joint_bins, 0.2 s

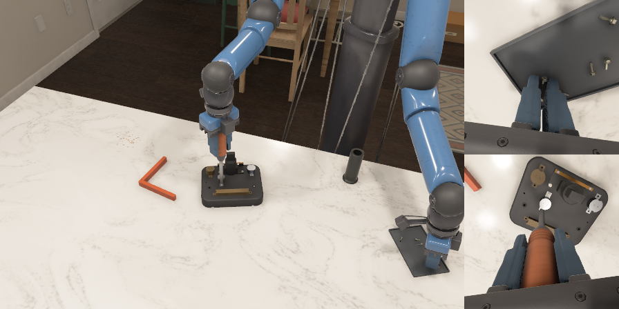R joints -26 30 64 0 -93 -61, 559 15 941, 0 1 -100, -100 6 0, 32. L joints 51 13 58 -8 -67 63, 320 564 777, -6 14 -99, -93 -37 0, 10. Torso joints 816. Base. Camera 1082 658 1674, -49 -55 -68, -75 66 0

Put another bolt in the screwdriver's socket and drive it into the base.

128 128 128 128 128 128 0 128 128 126 128 129 128 19 128 128 128 128
